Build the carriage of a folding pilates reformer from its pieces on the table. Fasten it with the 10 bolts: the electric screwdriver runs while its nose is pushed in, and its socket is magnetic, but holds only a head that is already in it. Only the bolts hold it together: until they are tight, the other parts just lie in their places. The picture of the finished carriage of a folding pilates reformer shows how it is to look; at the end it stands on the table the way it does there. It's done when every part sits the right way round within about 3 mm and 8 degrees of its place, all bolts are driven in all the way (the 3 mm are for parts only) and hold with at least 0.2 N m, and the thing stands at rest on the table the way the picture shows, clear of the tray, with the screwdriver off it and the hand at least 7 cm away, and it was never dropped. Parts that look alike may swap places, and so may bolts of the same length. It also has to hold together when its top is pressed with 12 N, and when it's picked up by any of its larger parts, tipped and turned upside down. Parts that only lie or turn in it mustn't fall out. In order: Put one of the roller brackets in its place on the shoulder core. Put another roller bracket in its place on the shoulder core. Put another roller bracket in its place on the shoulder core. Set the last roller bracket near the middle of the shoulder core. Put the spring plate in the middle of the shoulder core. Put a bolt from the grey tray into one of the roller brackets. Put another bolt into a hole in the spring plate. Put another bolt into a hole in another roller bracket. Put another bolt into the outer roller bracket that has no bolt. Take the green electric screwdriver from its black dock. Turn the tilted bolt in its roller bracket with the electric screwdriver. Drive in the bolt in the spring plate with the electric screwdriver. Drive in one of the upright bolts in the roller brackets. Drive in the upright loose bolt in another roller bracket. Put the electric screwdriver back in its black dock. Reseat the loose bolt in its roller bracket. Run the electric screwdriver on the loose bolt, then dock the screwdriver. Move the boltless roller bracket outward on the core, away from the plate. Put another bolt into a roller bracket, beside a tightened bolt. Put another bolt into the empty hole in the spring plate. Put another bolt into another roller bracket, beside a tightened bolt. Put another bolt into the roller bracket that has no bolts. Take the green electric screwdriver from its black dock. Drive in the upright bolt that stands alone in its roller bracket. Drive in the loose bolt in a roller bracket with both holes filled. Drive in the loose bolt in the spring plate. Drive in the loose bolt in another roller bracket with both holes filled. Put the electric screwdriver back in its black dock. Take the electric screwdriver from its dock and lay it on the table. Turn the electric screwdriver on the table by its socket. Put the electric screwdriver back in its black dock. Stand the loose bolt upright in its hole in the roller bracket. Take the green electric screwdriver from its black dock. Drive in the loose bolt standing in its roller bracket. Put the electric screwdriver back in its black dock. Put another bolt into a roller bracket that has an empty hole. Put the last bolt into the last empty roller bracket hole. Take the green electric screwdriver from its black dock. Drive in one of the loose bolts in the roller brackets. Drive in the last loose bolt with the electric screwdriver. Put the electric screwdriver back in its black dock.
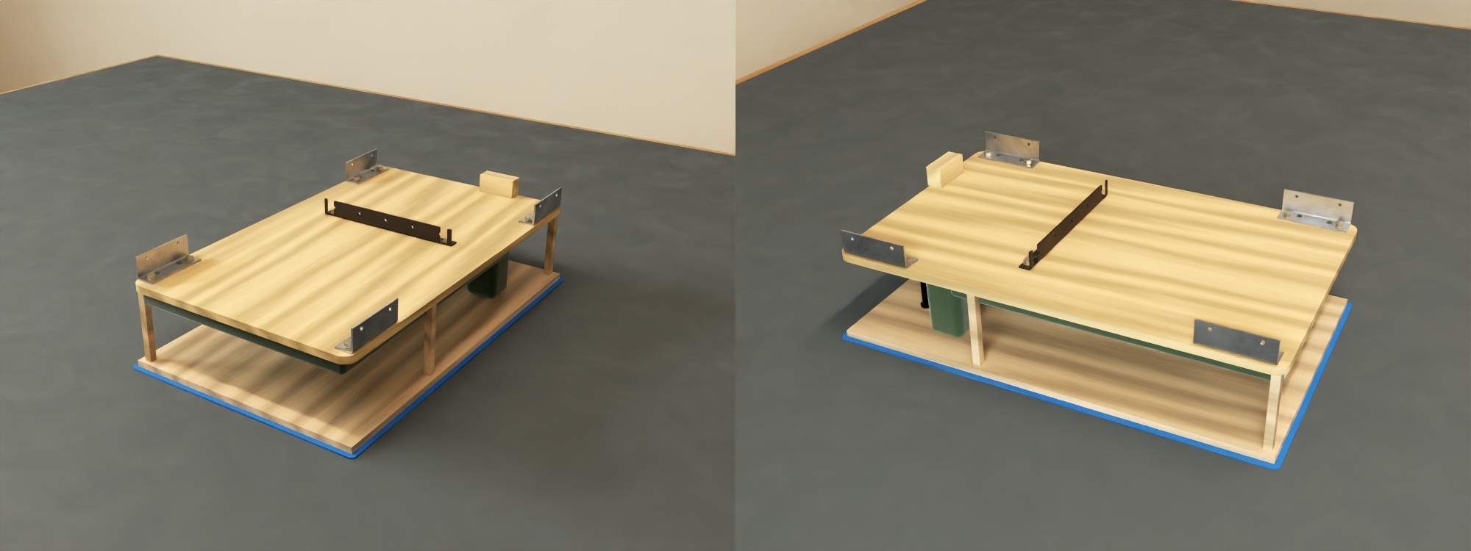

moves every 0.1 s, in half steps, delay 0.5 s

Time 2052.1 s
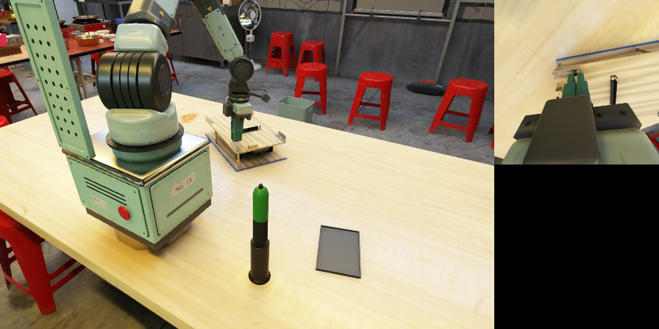C531 R491623489492600496458500591006e456493480

hold
hold
hold
hold
hold
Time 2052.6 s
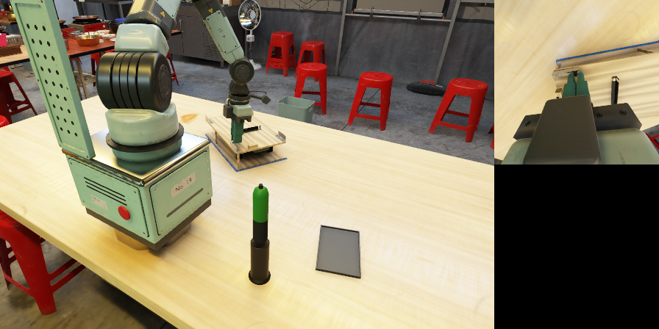C531 R491623488492600496457500591006e457494480

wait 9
R500502500
R500506500
R500508500
R500508500
R500508500
R500508500
R500508500
R500508500
R500508500
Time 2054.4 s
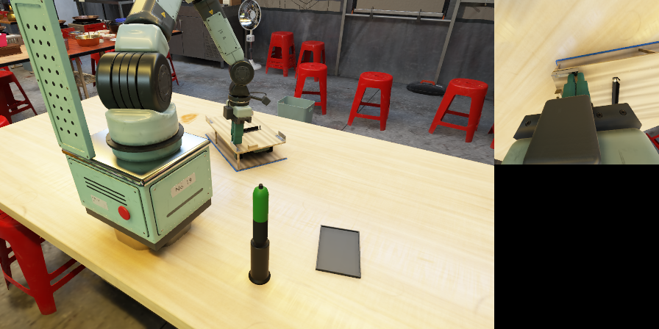C531 R491624488492600496458500591006e457495481

R500506500
hold
R501506502
R501504502
